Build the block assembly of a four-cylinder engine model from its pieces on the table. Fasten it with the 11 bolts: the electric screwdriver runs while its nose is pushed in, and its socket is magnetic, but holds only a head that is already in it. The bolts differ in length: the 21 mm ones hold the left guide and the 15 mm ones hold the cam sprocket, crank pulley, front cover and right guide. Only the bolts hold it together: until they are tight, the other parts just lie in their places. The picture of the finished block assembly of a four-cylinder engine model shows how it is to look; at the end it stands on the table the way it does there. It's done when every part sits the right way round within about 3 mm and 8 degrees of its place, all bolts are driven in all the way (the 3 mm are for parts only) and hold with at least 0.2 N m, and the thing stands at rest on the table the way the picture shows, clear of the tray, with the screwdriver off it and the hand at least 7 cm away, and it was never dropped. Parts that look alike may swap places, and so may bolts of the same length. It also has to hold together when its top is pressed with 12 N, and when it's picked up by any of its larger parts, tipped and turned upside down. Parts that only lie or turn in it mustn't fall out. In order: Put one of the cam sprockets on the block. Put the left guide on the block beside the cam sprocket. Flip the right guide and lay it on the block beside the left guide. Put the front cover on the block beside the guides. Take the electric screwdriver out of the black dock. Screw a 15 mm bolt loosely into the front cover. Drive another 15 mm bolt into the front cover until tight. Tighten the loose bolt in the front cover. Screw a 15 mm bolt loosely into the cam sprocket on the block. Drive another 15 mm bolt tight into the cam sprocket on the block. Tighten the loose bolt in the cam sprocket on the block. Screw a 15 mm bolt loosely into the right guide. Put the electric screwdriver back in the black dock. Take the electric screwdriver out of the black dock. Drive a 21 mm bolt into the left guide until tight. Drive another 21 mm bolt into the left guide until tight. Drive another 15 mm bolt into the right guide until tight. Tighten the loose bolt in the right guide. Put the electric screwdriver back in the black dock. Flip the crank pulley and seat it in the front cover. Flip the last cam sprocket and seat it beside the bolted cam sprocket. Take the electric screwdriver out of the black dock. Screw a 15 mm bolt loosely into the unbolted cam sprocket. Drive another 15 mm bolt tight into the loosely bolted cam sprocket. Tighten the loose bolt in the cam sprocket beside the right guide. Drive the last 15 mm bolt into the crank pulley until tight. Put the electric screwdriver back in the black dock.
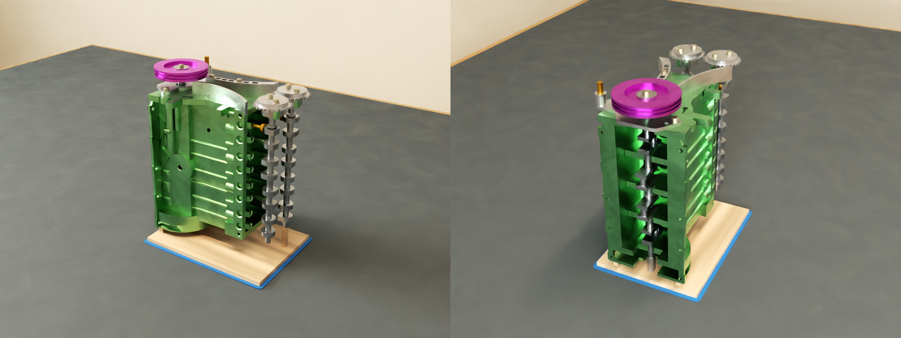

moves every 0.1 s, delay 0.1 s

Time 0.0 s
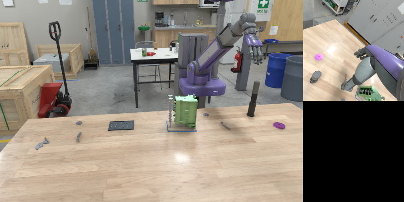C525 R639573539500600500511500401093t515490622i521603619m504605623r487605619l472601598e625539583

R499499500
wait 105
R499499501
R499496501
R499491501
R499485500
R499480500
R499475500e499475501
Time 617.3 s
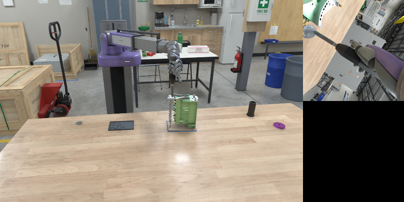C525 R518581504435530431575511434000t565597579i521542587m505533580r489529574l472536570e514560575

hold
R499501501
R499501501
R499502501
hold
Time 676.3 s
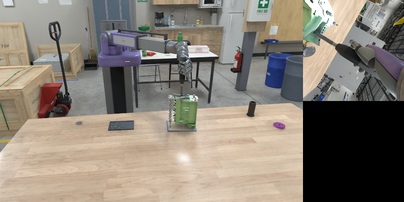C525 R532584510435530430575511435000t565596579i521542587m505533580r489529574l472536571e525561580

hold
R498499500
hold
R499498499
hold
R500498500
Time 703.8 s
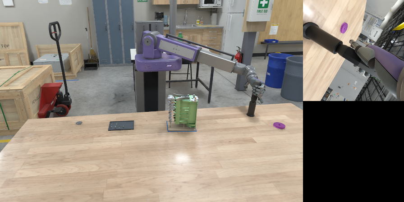C525 R649629541435531430575512435000t566596579i521541586m505532579r489529574l472536570e637600601

R500498499i501512511m500515517r500514519l499509511
Ri502534522m500540532r499538532l497526523
Rt499500501i502539520m500552530r497550530l497537522
R499500500499500500500t500499500i501529511m500539518r498538517l497527512
Rt499500500i500515503l497513503
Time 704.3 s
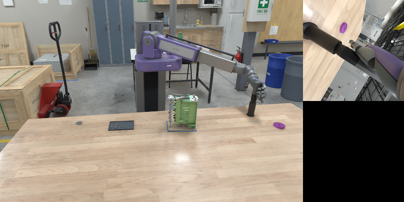C525 R649628540435531430575511435000t565595580i523579609m505581614r487576609l469570596e637600601

Rt500499500i500509500m500511502r499511502l498506500
Rt499500500
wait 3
Rt500501500
hold
hold
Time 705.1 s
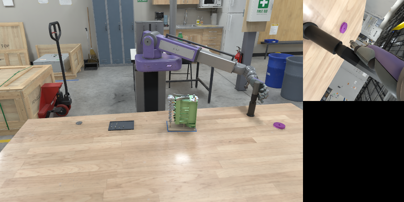C525 R649629541435530430575511435000t564596580i523588609m505592616r486587611l468576596e637600601

hold
Rt500499500
R503497501
R511496504
R521494507
R530492510
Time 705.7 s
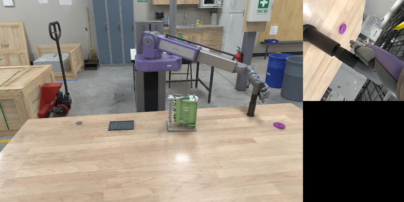C525 R654628542435530430575511435000t564595580i523588609m505592616r486587611l468576596e641599602

R534491511t500501500
R534491510
R527493508
R513496504
hold
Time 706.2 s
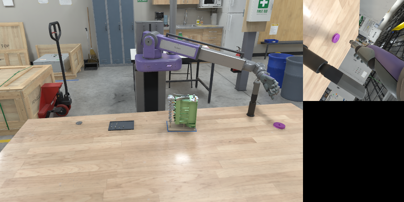C525 R667625546435530430575511435000t564596580i523588609m505592616r486587611l468576596e654597605

hold
hold
hold
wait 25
R500498507500497498500
R502495518498492496500
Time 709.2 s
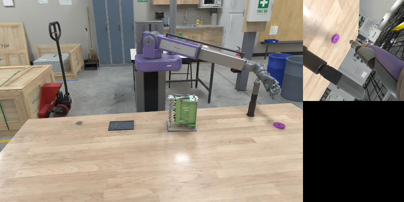C525 R668624547437531429576511436000t564596580i523588609m505592616r486587611l468576596e654597606

R500493524497488495500
R496493522497485493500
R494494516497484492500
R496495512497484492500
R498497508498488494500
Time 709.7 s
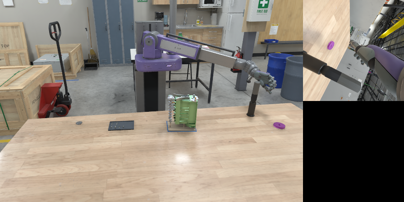C525 R668622556459533415590498457000t564596580i523588609m505592616r486587611l468576596e639596616

R499498504499494497500
R499499501
hold
hold
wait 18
R497500498
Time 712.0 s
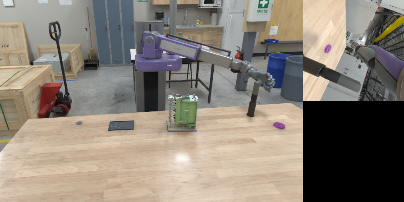C525 R668622557465533412592495461000t564596580i523588609m505592616r486587611l468576596e636597617

R491503492500499500500
R485506487
R482507485500498500500
R483507486
R486506488
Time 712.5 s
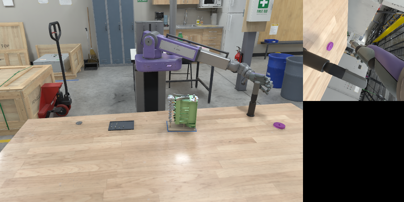C525 R663624552466533412593496463000t564596580i523588609m505592616r486587611l468576596e631598613

R489504490500499500500
hold
R497500498
hold
hold
hold
